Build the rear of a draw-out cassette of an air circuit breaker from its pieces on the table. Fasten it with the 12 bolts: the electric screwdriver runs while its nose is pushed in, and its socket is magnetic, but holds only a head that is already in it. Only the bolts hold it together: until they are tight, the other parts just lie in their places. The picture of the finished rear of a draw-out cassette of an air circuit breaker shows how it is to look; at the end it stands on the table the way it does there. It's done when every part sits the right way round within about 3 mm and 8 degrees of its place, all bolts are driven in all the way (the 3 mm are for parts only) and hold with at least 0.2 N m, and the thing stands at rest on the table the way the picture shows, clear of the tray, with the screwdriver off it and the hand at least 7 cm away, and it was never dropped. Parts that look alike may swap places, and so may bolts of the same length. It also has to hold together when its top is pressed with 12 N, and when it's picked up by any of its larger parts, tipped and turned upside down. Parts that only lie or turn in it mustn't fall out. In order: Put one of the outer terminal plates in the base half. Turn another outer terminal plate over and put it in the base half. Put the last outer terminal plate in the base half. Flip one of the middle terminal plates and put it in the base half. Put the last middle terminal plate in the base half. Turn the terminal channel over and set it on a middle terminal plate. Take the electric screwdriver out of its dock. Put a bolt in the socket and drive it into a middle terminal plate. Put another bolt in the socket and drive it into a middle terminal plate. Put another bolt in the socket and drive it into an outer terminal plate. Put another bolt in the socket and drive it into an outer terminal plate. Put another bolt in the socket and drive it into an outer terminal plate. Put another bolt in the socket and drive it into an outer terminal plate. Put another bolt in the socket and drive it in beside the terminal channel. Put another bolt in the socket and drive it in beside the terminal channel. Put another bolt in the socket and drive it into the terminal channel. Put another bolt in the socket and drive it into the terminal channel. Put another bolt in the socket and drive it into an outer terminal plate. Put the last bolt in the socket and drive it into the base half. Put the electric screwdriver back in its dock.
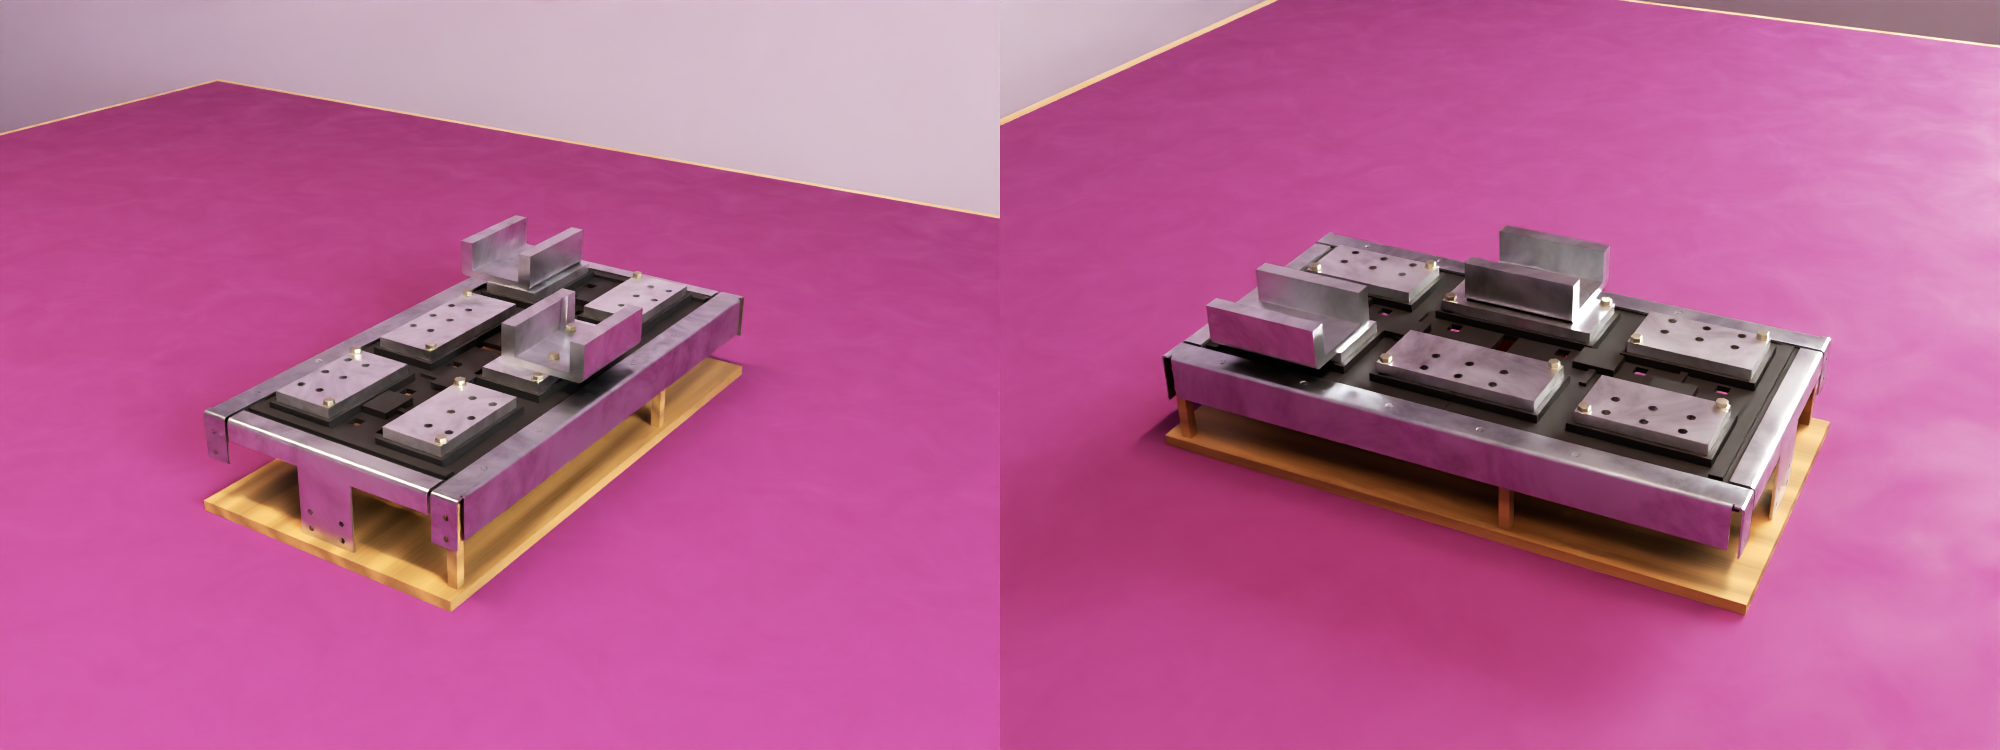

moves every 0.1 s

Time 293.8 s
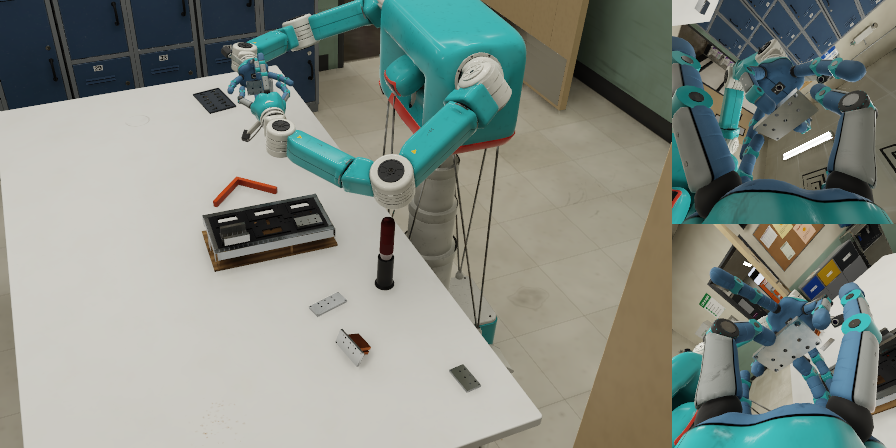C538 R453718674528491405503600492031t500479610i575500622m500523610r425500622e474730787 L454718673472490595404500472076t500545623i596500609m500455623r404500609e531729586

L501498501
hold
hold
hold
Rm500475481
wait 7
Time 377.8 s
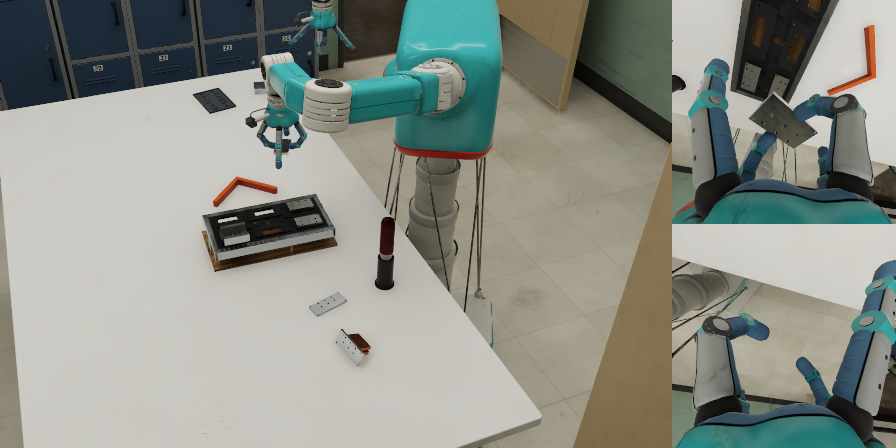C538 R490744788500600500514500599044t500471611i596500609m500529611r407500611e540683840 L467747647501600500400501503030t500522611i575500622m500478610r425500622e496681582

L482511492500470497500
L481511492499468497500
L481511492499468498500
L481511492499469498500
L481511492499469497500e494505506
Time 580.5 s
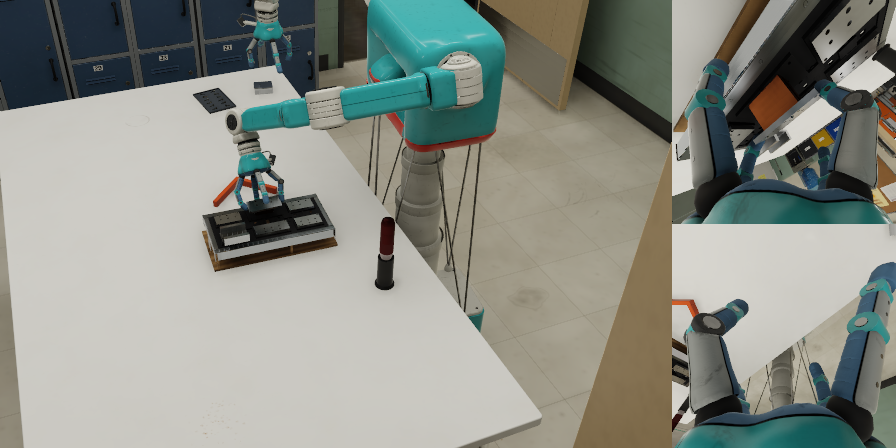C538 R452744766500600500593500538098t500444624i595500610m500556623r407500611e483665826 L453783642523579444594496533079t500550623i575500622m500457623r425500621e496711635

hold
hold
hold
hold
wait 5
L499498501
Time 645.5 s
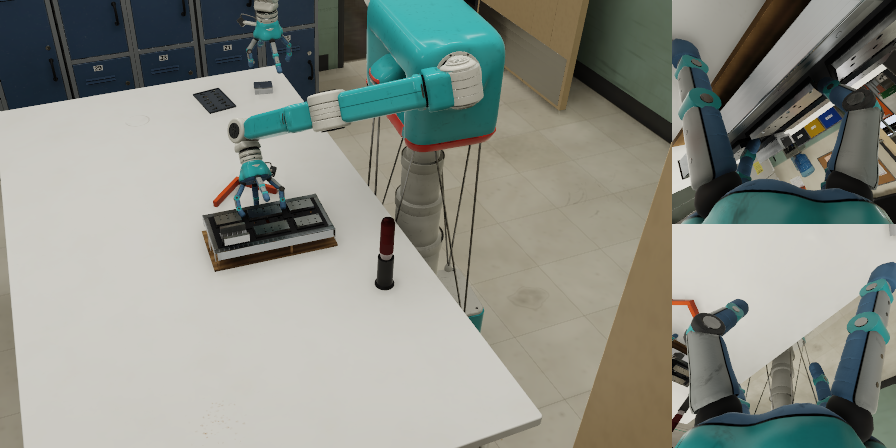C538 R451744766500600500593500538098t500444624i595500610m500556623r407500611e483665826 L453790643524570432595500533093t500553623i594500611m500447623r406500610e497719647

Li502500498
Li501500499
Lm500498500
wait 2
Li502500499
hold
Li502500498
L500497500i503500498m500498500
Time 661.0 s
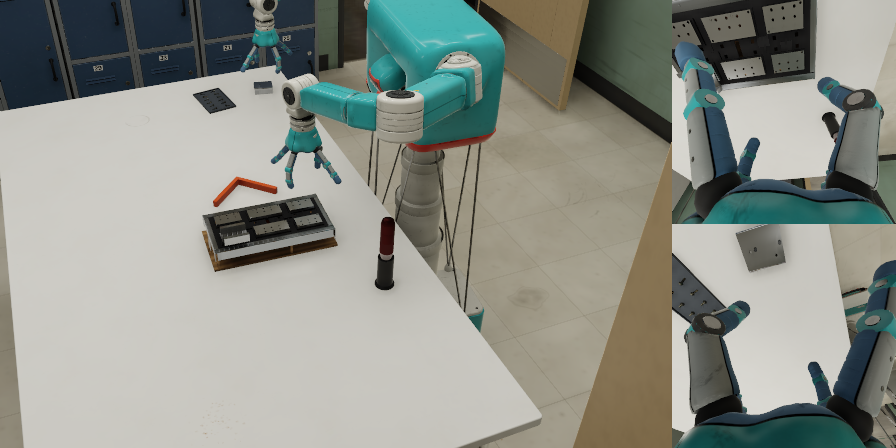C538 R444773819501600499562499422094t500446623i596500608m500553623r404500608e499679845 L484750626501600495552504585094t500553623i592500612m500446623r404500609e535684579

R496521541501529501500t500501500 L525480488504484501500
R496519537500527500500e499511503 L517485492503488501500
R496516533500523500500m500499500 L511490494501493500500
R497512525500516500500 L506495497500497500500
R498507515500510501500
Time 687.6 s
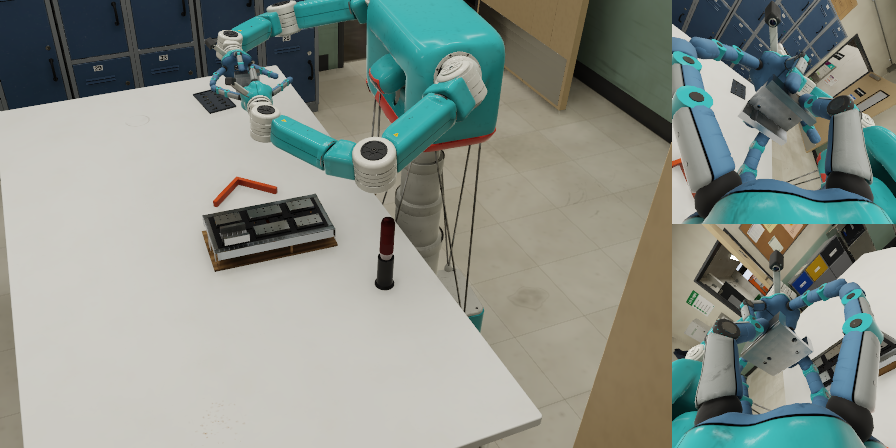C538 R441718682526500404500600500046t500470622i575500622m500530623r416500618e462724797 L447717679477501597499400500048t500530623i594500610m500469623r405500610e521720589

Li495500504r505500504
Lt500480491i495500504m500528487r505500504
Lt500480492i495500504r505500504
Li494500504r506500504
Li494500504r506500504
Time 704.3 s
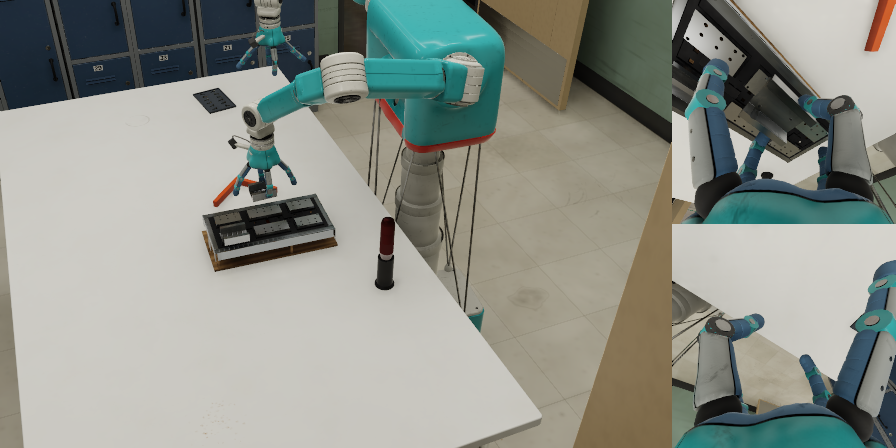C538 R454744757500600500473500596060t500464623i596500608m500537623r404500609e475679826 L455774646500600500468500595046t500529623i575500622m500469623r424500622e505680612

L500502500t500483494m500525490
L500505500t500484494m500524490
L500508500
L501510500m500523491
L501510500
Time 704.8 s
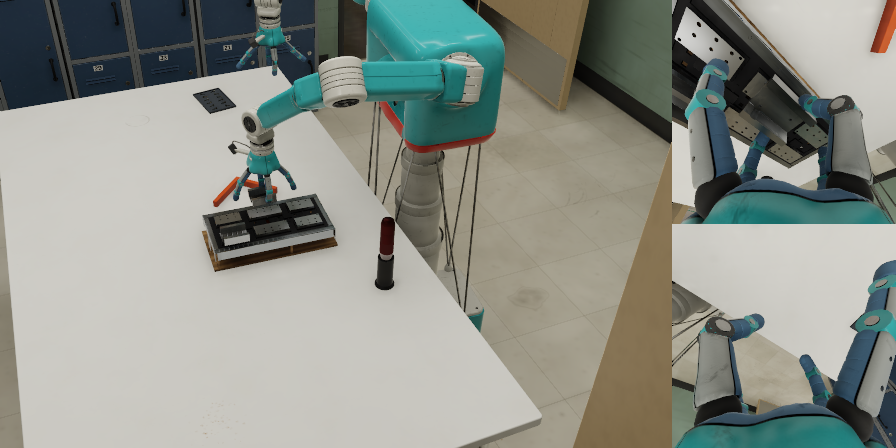C538 R454744757500600500473500596060t500464623i596500608m500537623r404500609e475679826 L455779646500600500468500595047t500529623i575500622m500469623r424500622e504683612

L501509500
L501508500
L501507500
L501505500
L501503500
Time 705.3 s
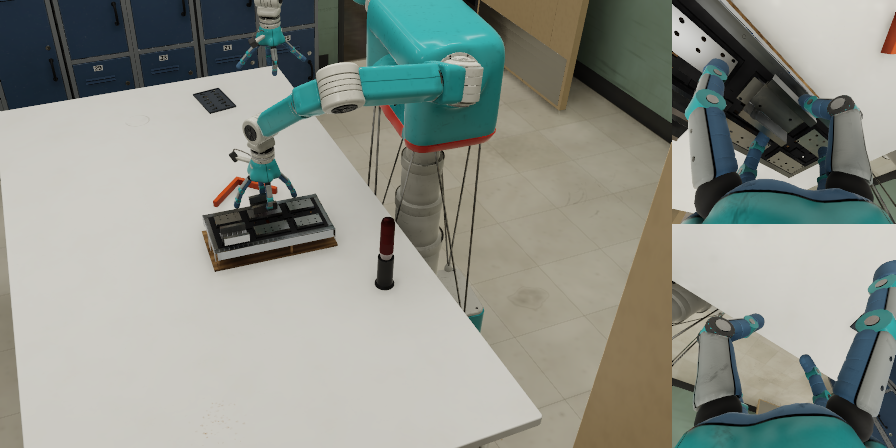C538 R454744757500600500473500596060t500464623i596500608m500537623r404500609e475679826 L455784646500600500468500595047t500529623i575500622m500469623r424500622e503687613

L501501501t500485494
L500500501
L500499500
hold
hold
hold
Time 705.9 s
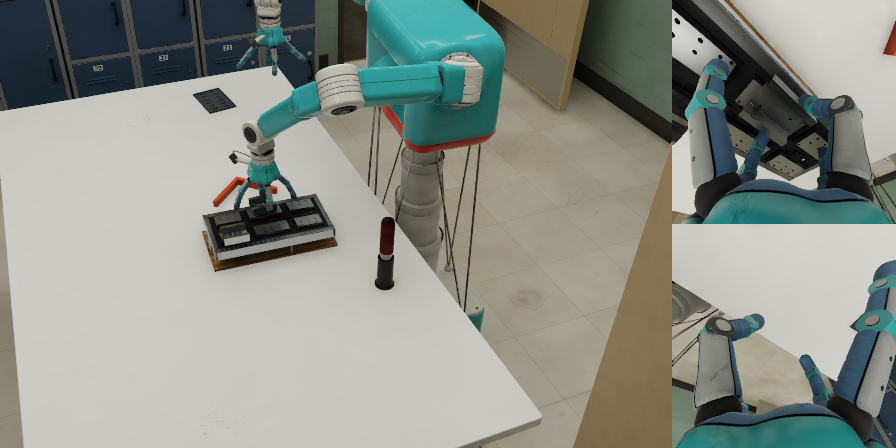C538 R454744757500600500473500596060t500464623i596500608m500537623r404500609e475679826 L455785646500600500468500595047t500530623i575500622m500469623r424500622e502688613

L501498500
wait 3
L501498500
L501499500
L501500500
L501501500
hold
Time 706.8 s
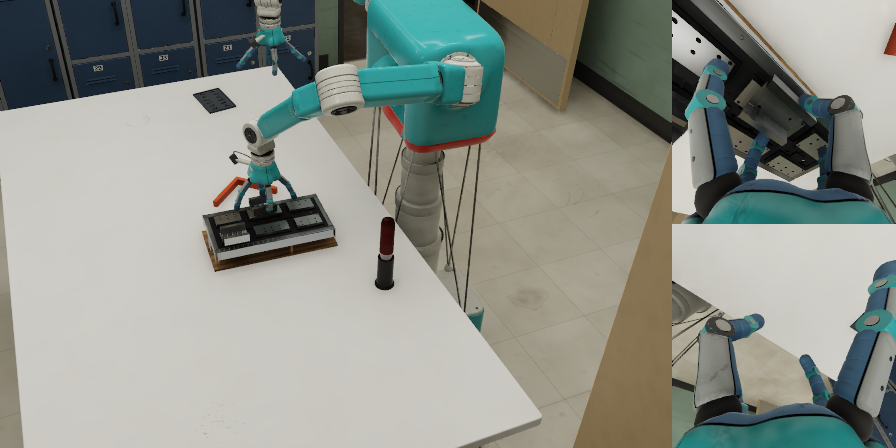C538 R454744757499600500473500596060t500464623i596500608m500537623r404500609e475679826 L455786646500600500468500595047t500530623i575500622m500469623r424500622e502688613

hold
Lt500484495m500522492
L501500500
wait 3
Le502509493
hold
hold
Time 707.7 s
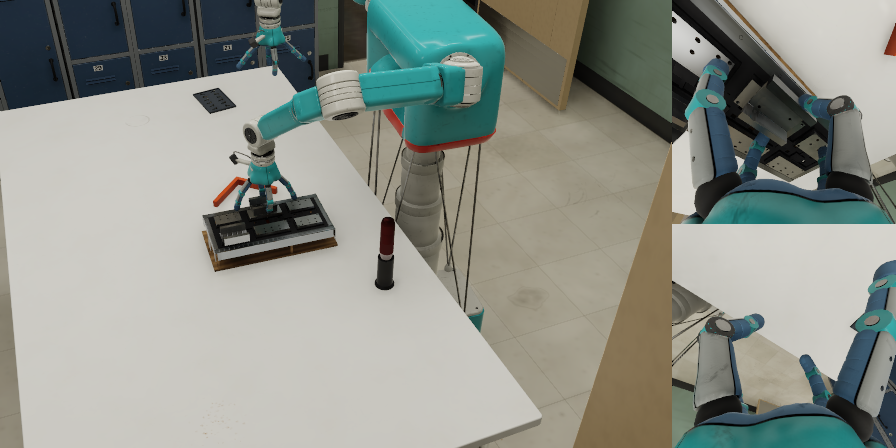C538 R454744757500600500473500596060t500464623i596500608m500537623r404500609e475680826 L455786646500600500468500595047t500529623i575500622m500469623r424500622e503690611

hold
hold
hold
hold
hold
hold
hold
hold
hold
hold
hold
hold
Lt500484494
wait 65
Lt500481492i501500500m500525490
L501499499t500472485i502500499m500537480r499500499
L500499499t500474487i501500500m500535482r499500500
Lt500490497m500515496
Lt500501500i499500500m500499500r501500500
Lt500503500m500498500
Lt500505500i499500500m500495500r501500500
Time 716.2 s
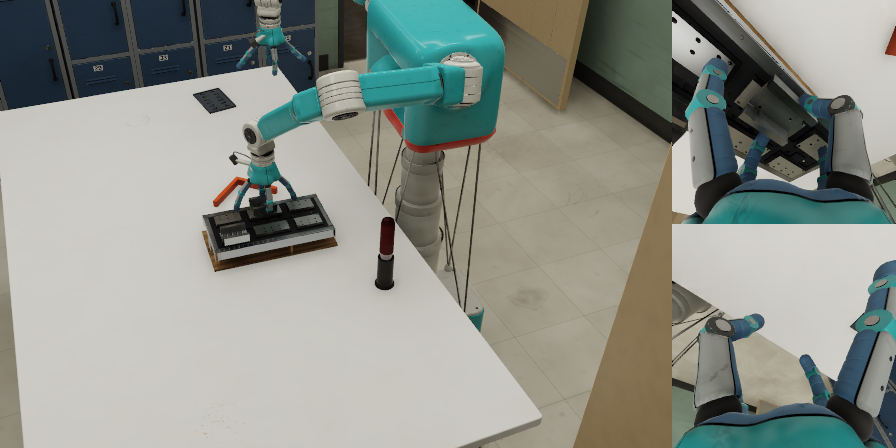C538 R454744757500600500473500596060t500464623i596500608m500537623r404500609e475679826 L455786646500600500468500595048t500530623i575500622m500469623r425500622e503690611

L501498500t500505500m500495500
Li503500499m500497500r497500499
Li512500494m500498500r488500494
Lt500501500i513500493r487500493
Li511500493r489500493
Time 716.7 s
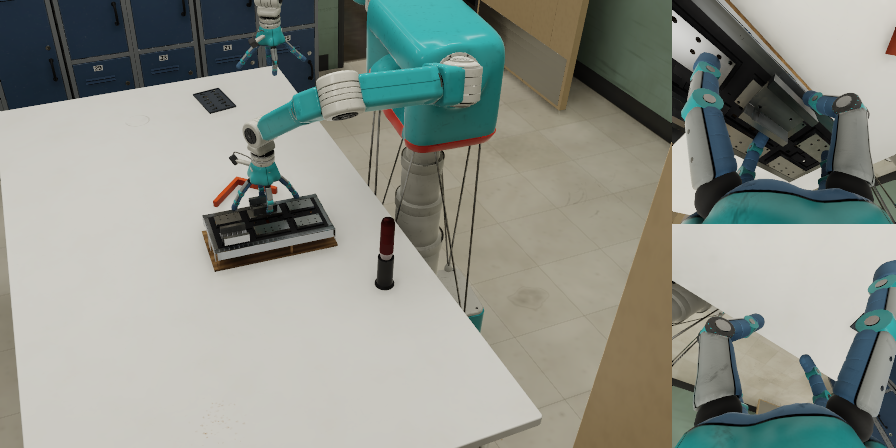C538 R454744757500600500473500596060t500464623i596500608m500537623r404500609e475679826 L455786646500600500468500595057t500535623i584500617m500465623r416500617e503690611

Li510500493r490500492
Li508500494r492500494
Li506500495
Li504500497r497500497
Lr499500499
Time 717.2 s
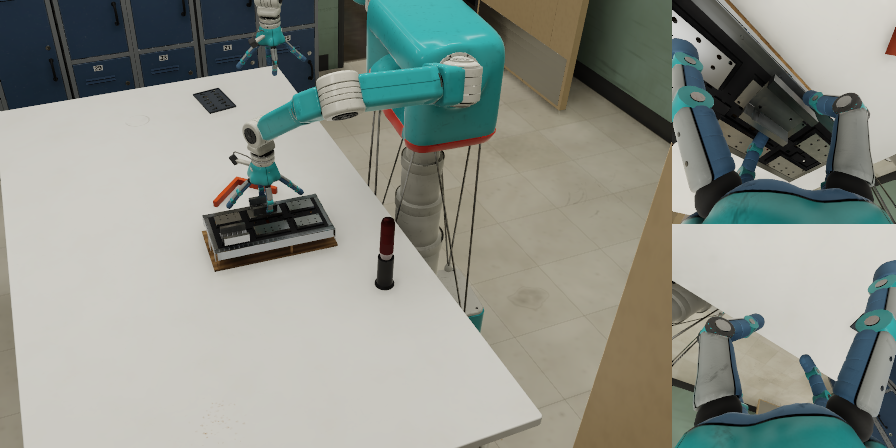C538 R454744757500600500473500596060t500464623i596500608m500537623r404500609e475679826 L455786646500600500468500595058t500535623i596500609m500465623r405500609e503690611

hold
hold
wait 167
L501496500
L501492500
L501486500
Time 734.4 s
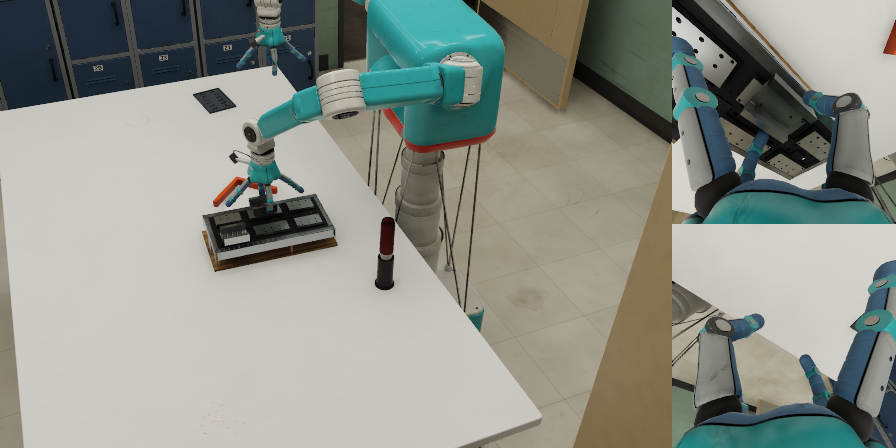C538 R454744757500600500473500596060t500464623i596500608m500537623r404500609e475679826 L455784646500600500468500595058t500536623i596500608m500465623r404500609e503689611

L501480500
L504474499
L507469497
L513466493
L520466488
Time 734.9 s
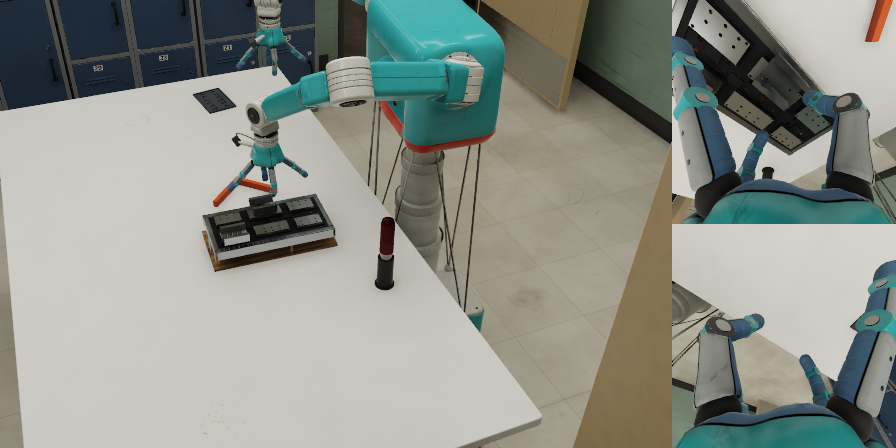C538 R453744757500600500473500596060t500464623i596500608m500537623r404500609e475679826 L459769643500600500468500595058t500536623i596500608m500465623r404500609e508680607

L528468484
L534471480
L536473478e533475476
L536473478
L537473479
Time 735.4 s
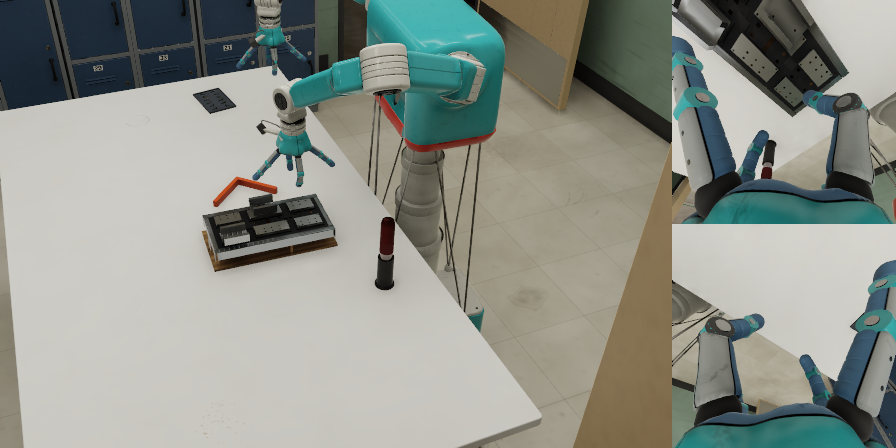C538 R454744757500600500473500596060t500464623i596500608m500537623r404500609e475679826 L477755632499600500468500595058t500536623i596500608m500464623r404500609e524666594

L538474479
L534475480
L528478482
L520484487
L513490492
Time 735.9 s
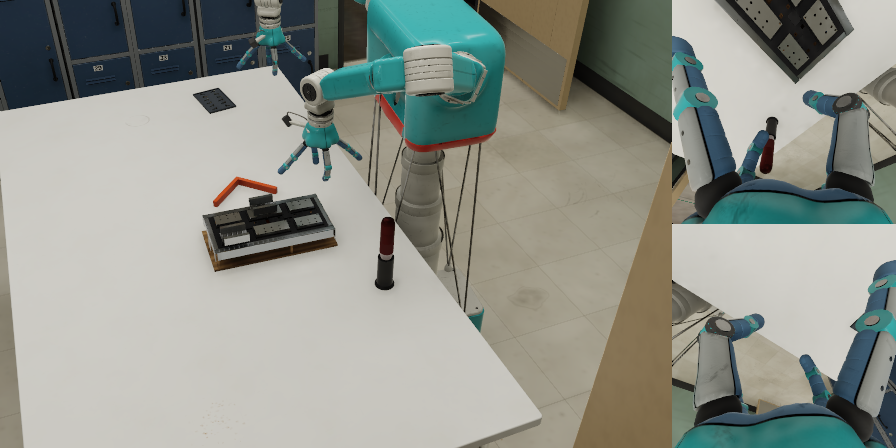C538 R454744757500600500473500596060t500464623i596500608m500537623r404500609e475679826 L492744623500600500468500595058t500536623i596500608m500464623r404500609e545662583

L506495497
L502497499
hold
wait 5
R501498501 L500499501 B500500498
R502498503 L499498502 B500500492
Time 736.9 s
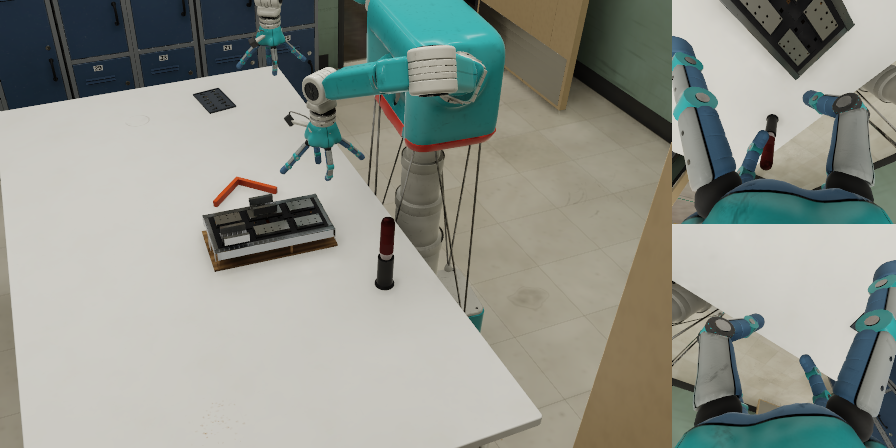C538 R454744757499600500473500596060t500464623i596500608m500537623r404500609e475679826 L493744622500600500468500595058t500536623i596500608m500464623r404500609e546661583

R503498507500501500500 L496498504500502500500 B500500484
R505498511500503500500 L493498508500503500500 B500500477
R507499513500503500500 L491498510500503500500 B500499471
R506499512500503500500 L491499510500503500500 B500498465
R505499512500503500500 L492499509500503500500e489496509 B500497459
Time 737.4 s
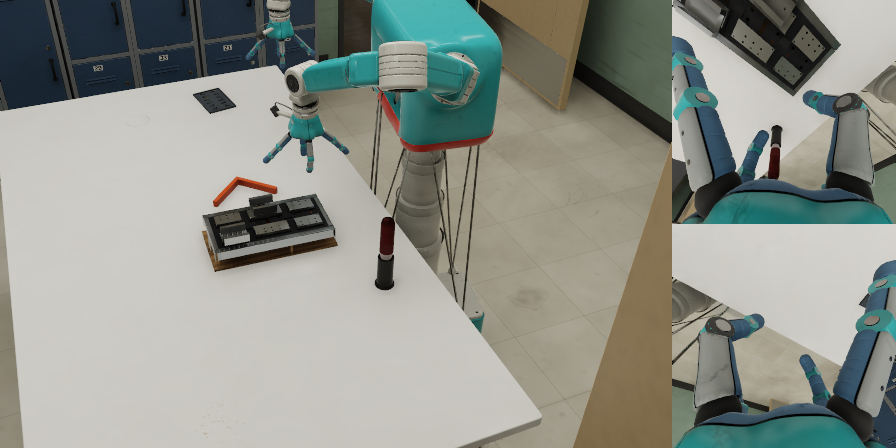C538 R461744771499600500486500599060t500464623i596500608m500537623r404500609e490679836 L481744632500600500480500598058t500536623i596500608m500464623r404500609e530661587

R505499512500503500500 L492499509500503500500 B500496453
R506498512500503500500 L492498511500502501500 B500494448
R506498511500502500500 L494498512500502501500 B500492444
R506498510500502500500 L495498511500502500500 B500491439
R506499511500502500500 L496499511500502500500 B501489434
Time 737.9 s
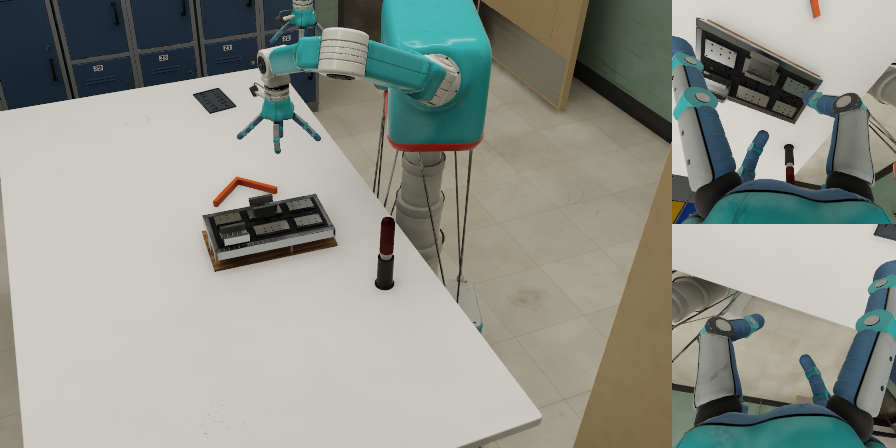C538 R478744794499600500511500599060t500464623i596500608m500537623r404500609e523678850 L463744654500600500505500600058t500536623i596500608m500464623r404500609e501660600

R507499510500502500500 L497499511500502500500 B501487430
R506499510500502500500 L497498511500502500500 B502485428
R507498508500502500500 L498498510500502500500 B503483423
R506499509 L499499511500502500500 B503481422
R504499507 L500499508 B503479424
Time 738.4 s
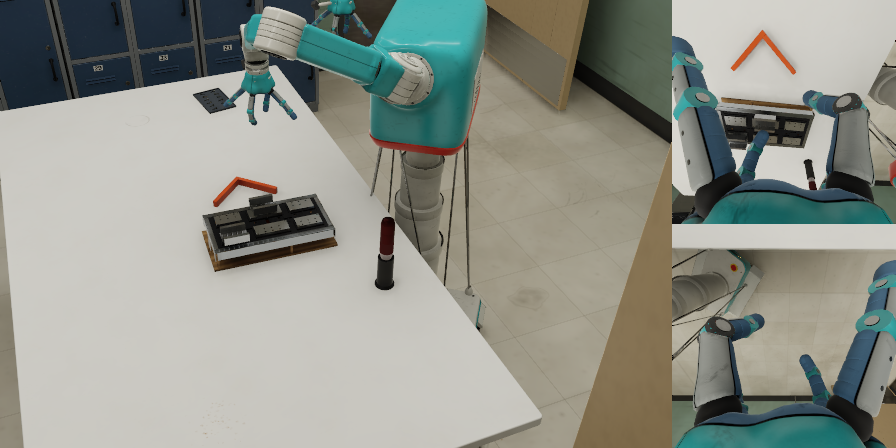C538 R508744817499600500542500591060t500464623i596500608m500537623r404500609e569678854 L450744689500600500537500593058t500536623i596500608m500464623r404500609e468660625

R503498505 L502498505 B503476424
R502498504 L503499504 B503473427
R501498504 L503499503 B503471427
R501499504 L503498503 B503468428
R500499504 L503498502500499500500 B503466433
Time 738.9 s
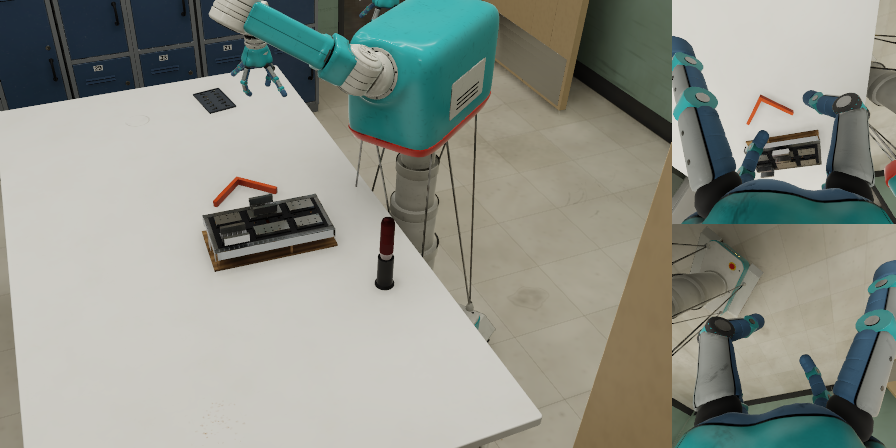C538 R543744829499600500569500572060t500464623i596500608m500537623r404500609e614678842 L447744727500600500565500576058t500536623i596500608m500464623r404500609e442660661

R499499504500499500500 L503499500500498500500 B502463437
R498499504500498499500 L503499498500498500500 B501460440
R498498503500498500500 L503498497 B501457443
R498498504 L503498498500499500500 B501455447
R498499504500499500500 L502499498500498500500 B501453450
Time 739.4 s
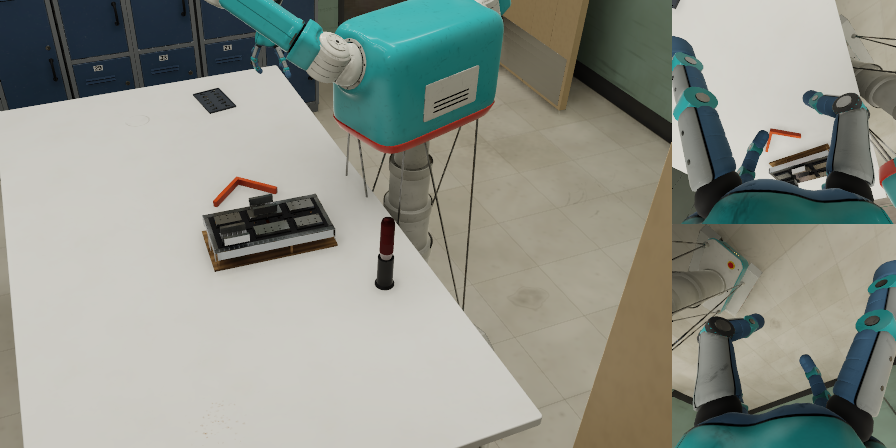C538 R574744832499600500586500551060t500464623i596500608m500537623r404500609e645679821 L454744759500600500583500556058t500536623i596500608m500464623r404500609e428660698

R498499504500498500500 L502499497500498500500 B500451455
R497498504500498500500 L501499496500498500500 B499448459
R497498504500498500500 L501498496 B499446463
R496498504500498500500 L501498495500498500500 B499444470
R495499505500498500500 L500499495500498500500 B498442474
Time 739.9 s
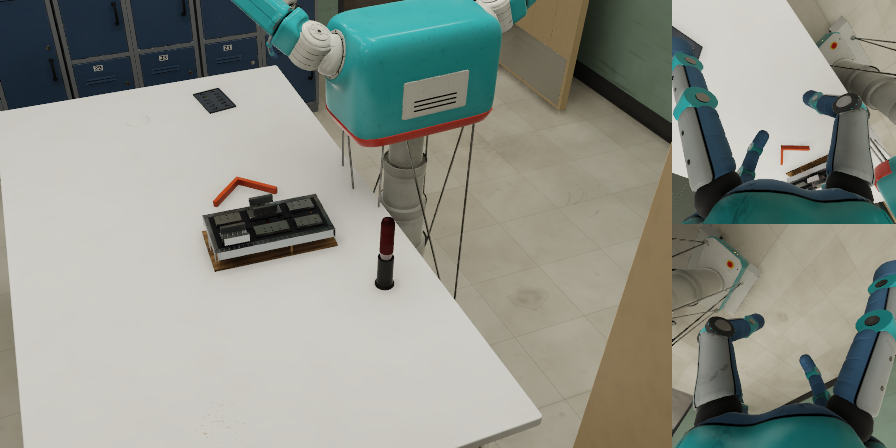C538 R596744829500600500594500534060t500464623i596500608m500537623r404500609e663679802 L464744780500600500592500539058t500536623i596500608m500464623r404500609e425659727

R495499505500497500500 L499499494501498500500 B497440480
R494498504500497500500 L498498492501497500500 B497439485
R495497502 L499498493 B496438482
R501498499 L502498497 B497438478
R506499497 L505498500 B497438474
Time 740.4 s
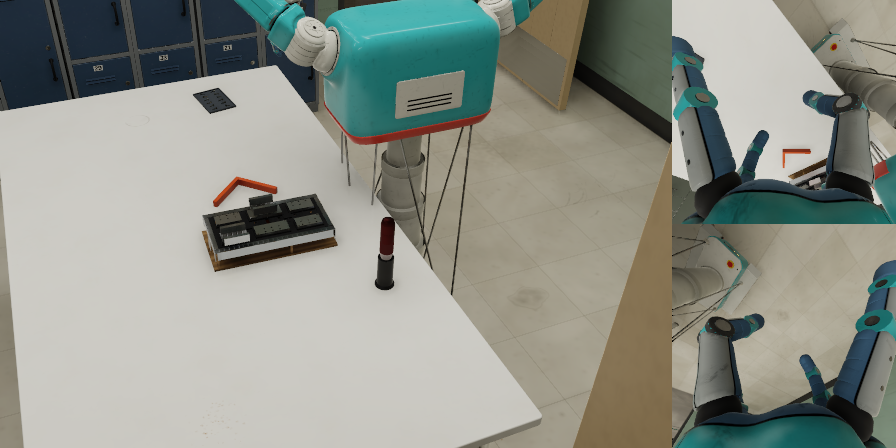C538 R601744827500600500595500530060t500464623i596500608m500537623r404500609e666679796 L468744784500600501593500536058t500536623i596500608m500464623r404500609e424659735

R507500498500501500500 L505499502 B499437484
R495499502500499500500 L497499496499499500500 B503436493
R490497503501498500500 L494498491500498500500 B511436498
R487499509500496500500 L492499490500496500500 B524435518
R481500513499495500500 L488500490500495500500 B536436522
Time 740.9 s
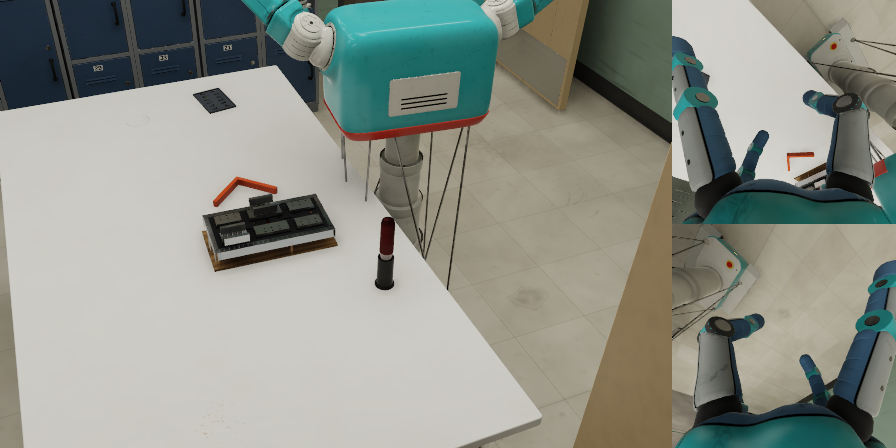C538 R606744829499600501596500527060t500464623i596500608m500537623r404500609e668680795 L470743790500600501595500532058t500536623i596500608m500464623r404500609e423658746

R482499510500496499500 L488500492499496500500 B547437522
R491498504 L494499495 B556438523
R497499502500499500500 L498498497500499500500 B563439523
R497499501 L498498499 B567440523
R496499500 L497499500 B569441523
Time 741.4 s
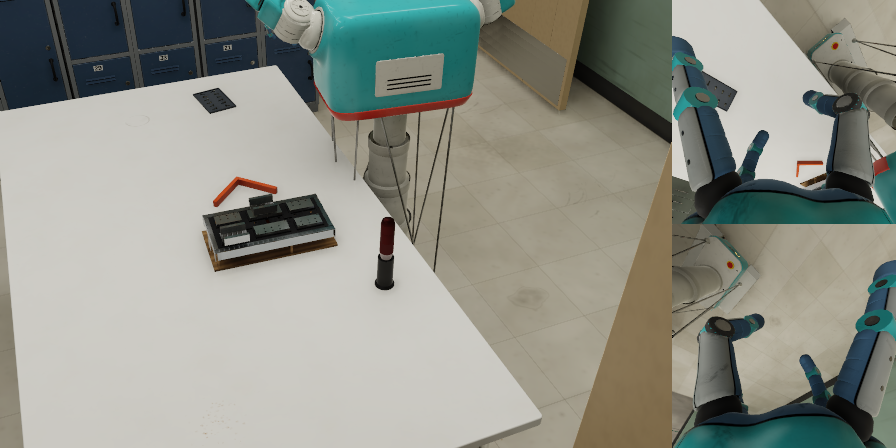C538 R592744859500600500595500531060t500464623i596500608m500537623r404500609e656681826 L459744815500600500593500536058t500536623i596500608m500464623r404500609e413659769

L497499498 B569442523
R499498499 L498498498 B566443523
R498498498 L498498498 B559444523
R497498497 L498498497 B551445524
R498498496 L498498496e501497498 B540445524
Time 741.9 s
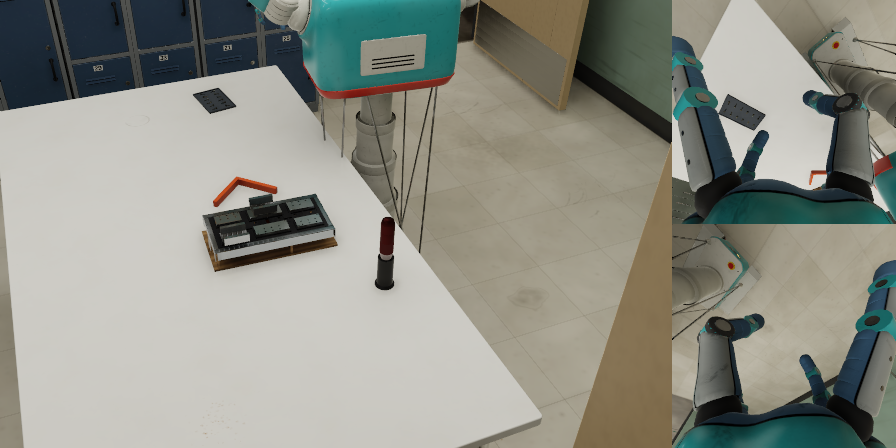C538 R583744888500600500595500531060t500464623i596500608m500537623r404500609e647681856 L449744844500600500593500536058t500536623i596500608m500464623r404500609e404659797

R498498497 B528446524
Re498496501 L500497496 B516446524
R499497497 L499498495 B509446527
R496498497500499500500 L497498495500499500500 B505446527
R499499498 L499499499500500500500 B504447522
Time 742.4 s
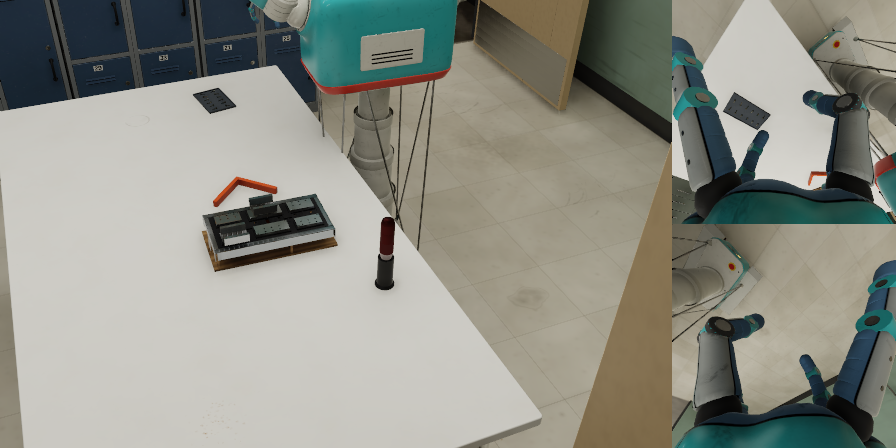C538 R573744896500600500593500537060t500464623i596500608m500537623r404500609e640680870 L443744843500600500590500543058t500536623i596500608m500464623r404500609e401658793

R502499498500501500500 L500499502 B503449514
R506499497 L503499503500502500500 B503449519
R499498498500499500500 L499498496500500500500 B503450533
R488497500501497500500 L493498489500497500500 B502451540
R483498501500497500500 L491499487500496500500 B501452546
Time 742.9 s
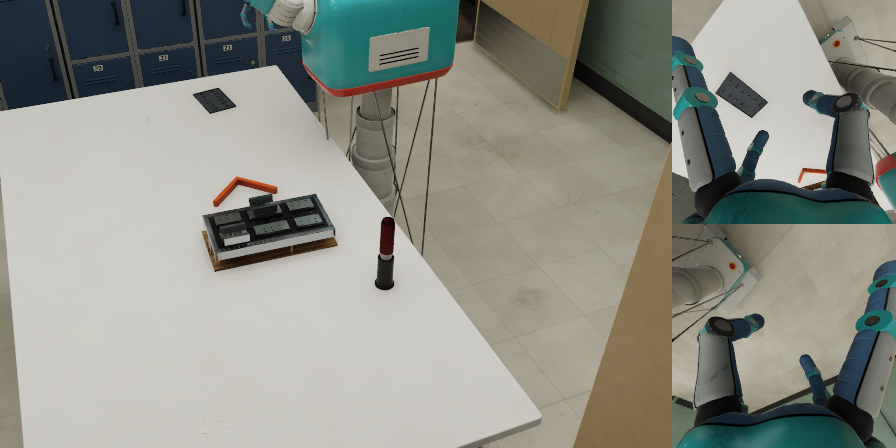C538 R560744900500600500588500548060t500464623i596500608m500537623r404500609e629680881 L437744832500600500585500553058t500536623i596500608m500464623r404500609e401658777

R484499501500497500500 L492499488500497500500 B500453549
R488499499 L494498490500498500500 B500455553
R489499498500498500500 L495498490500498500500 B499457558
R487499498500498500500 L494499488500498500500 B498458569
R483498496500497500500 L493499484500497500500 B496460573
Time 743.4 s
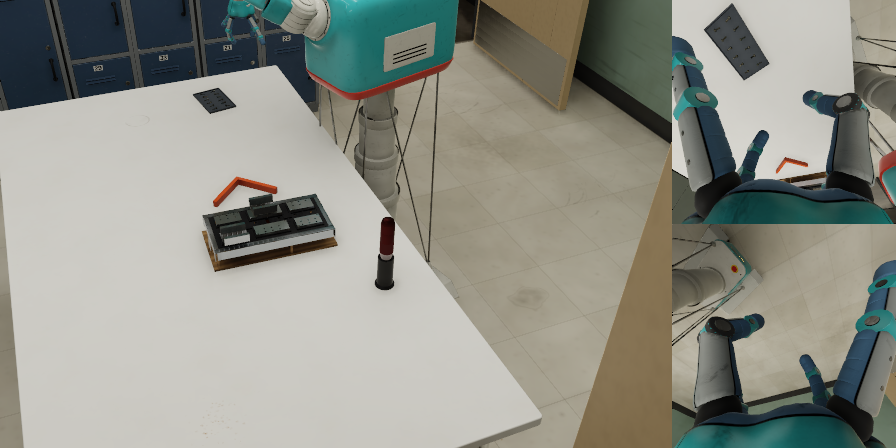C538 R527744902500600500572500569060t500464623i596500608m500537623r404500609e599681903 L427744804500600500568500573058t500536623i596500608m500464623r404500609e406660741

R487498495 L495498487 B494463570
R493498495 L497498493 B494467566
R499498495 L497498497 B494471563
R497499496 L496499496 B495472575
R490499491500498500500 L496499488500498500500 B496475581
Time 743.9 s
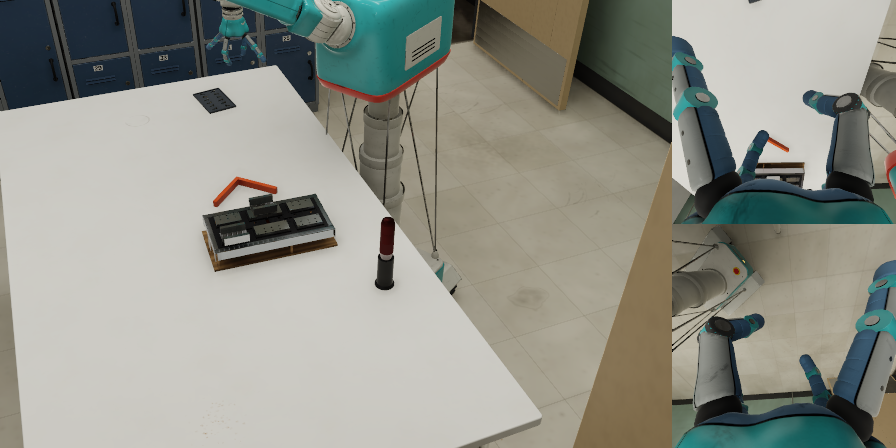C538 R492744892500600500548500588060t500464623i596500608m500537623r404500609e560681917 L427744767500600500543500590058t500536623i596500608m500464623r404500609e427661701

R490498490 L498499486 B496478579
R492499492500498500500 L499498490500499500500 B496481582
R495498493 L500498491500499500500 B497484581
R497498494 L498499493 B498487580
R497499493 L498499493 B499489583
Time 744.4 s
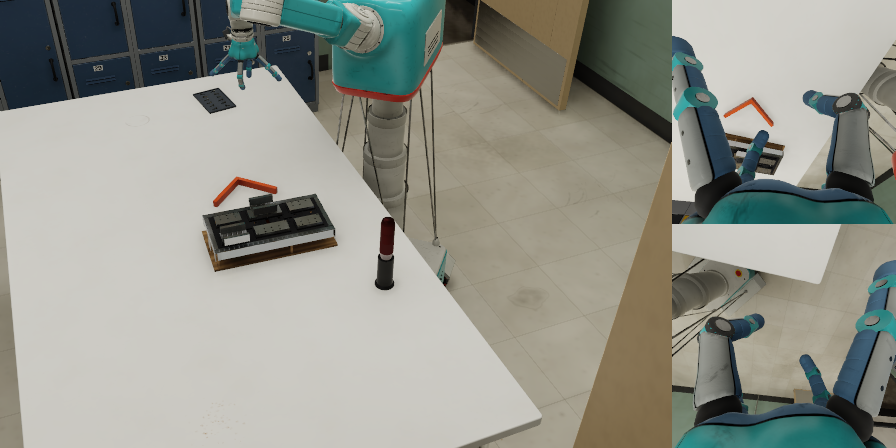C538 R461744870500600500517500598060t500464623i596500608m500537623r404500609e516681916 L438744731500600500511500599058t500536623i596500608m500464623r404500609e462663668

R498499493 L499498493 B500492581
R500499495 L499498495 B500494579
R501499497 L498499496 B500497576
R504498498500501501500 L498499498500501500500 B502499571
R504498500500502500500 L496499500500502500500 B502502566
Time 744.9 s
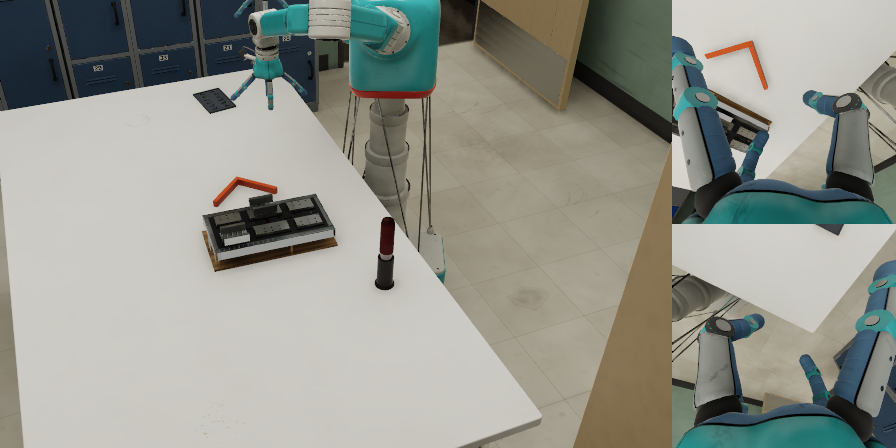C538 R442744844500600500490500599060t500464623i596500608m500537623r404500609e479681905 L457744704500600500484500599058t500536623i596500608m500464623r404500609e499664651

R503499502500502500500 L494499501500502500500 B502503563
R504499503500502500500 L496498501500502500500 B502505559
R505499504500502500500 L495498502500502500500 B502507553
R505499504500502500500 L493498502500502500500 B502509546
R505498505500503500500 L492499503500503500500 B501511539
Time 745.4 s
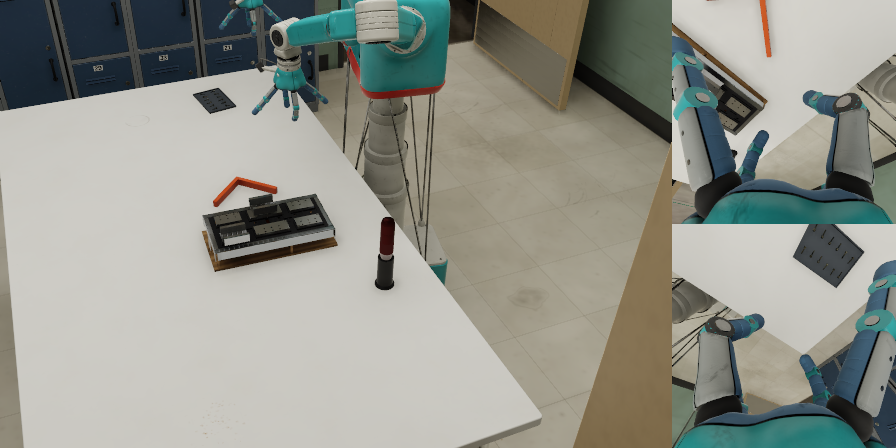C538 R432744825500600500473500596060t500464623i596500608m500537623r404500609e455681893 L471744690500600500467500594058t500536623i596500608m500464623r404500609e524664648

R506498507500503500500 L492498504499503500500 B501512532
R506498509500503500500 L492498504499503500500 B500513526
R504499509500503500500 L491499504500503500500 B499515518
R505499510499503500500 L491499505500503500500 B499515514
R506498509499503500500e507495508 L493498504500503500500 B499516508
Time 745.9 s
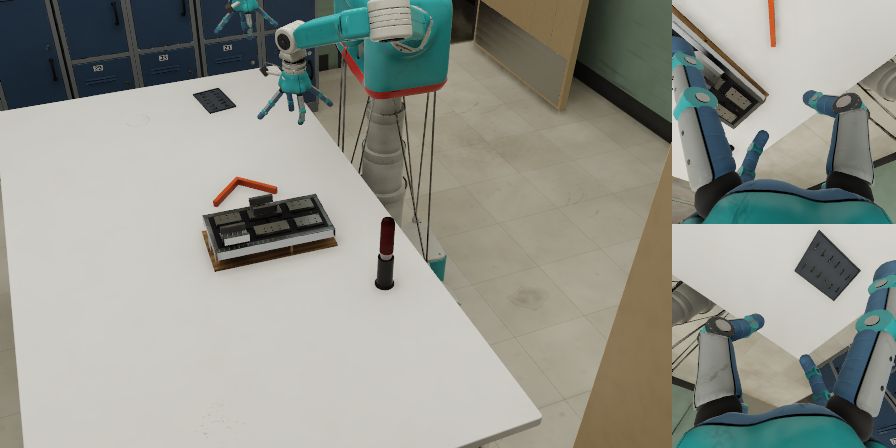C538 R429744820500600500469500595060t500464623i596500608m500537623r404500609e447681890 L474744686500600500464500593058t500536623i596500608m500464623r404500609e530663649

R506498509500503500500 L493498504500503501500
R505498508 L494498504
R503498505500501500500 L495498504500501500500
R501499503500501500500 L497499502500501500500e496496503
hold
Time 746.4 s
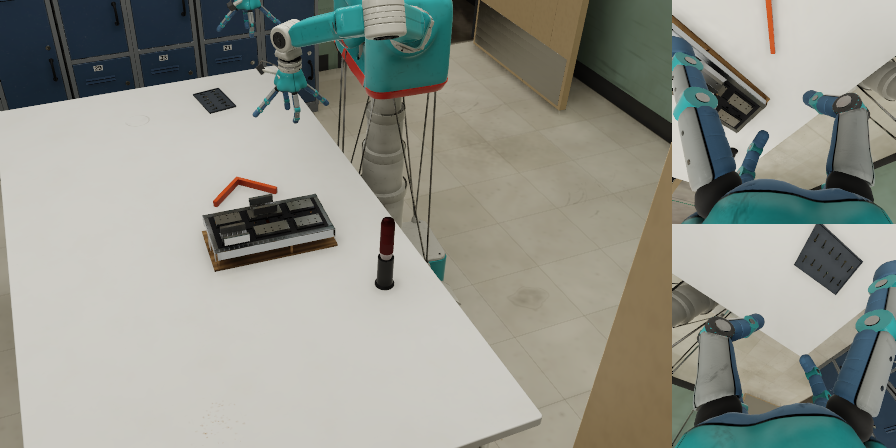C538 R431744823500600500472500596060t500464623i596500608m500537623r404500609e449679892 L471744688500600500467500594058t500536623i596500608m500464623r404500609e527662651

hold
hold
R501498500
hold
L501498501
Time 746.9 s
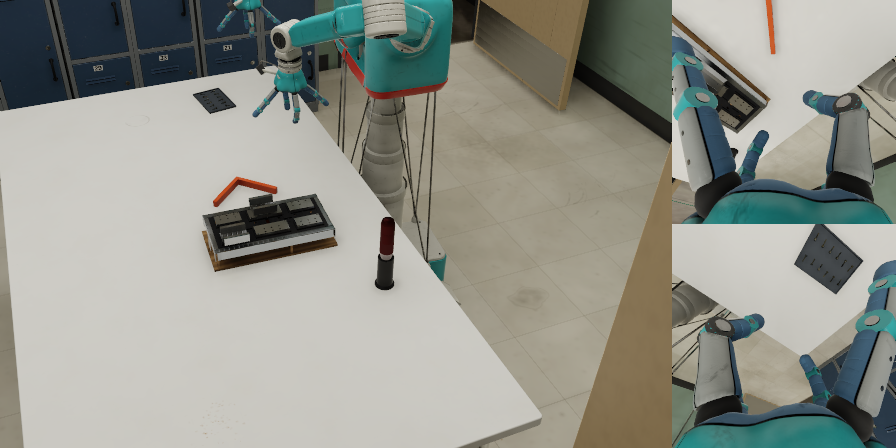C538 R431744823500600500472500596060t500464623i596500608m500537623r404500609e449679893 L471744688500600500467500594058t500536623i596500608m500464623r404500609e527662651

R501499500 L501499500 B500500500
hold
R500499500
hold
hold
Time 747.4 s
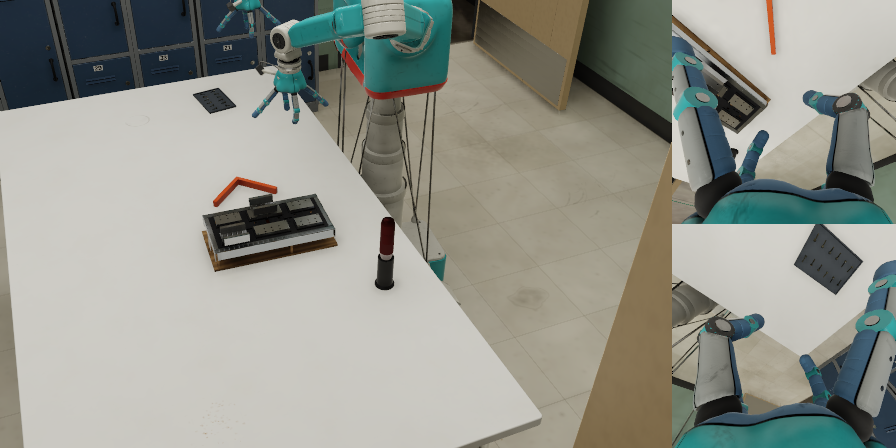C538 R431744823500600500472500596060t500464623i596500608m500537623r404500609e449679892 L471744688500600500467500594058t500536623i596500608m500464623r404500609e527662651

hold
hold
hold
hold
hold
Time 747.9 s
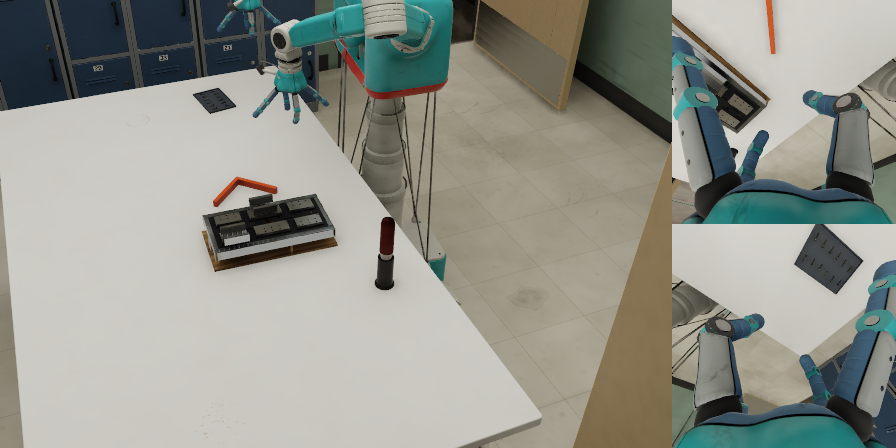C538 R431744823500600500472500596060t500464623i596500608m500537623r404500609e449679893 L471744688500600500467500594058t500536623i596500608m500464623r404500609e527662651

hold
hold
hold
hold
hold
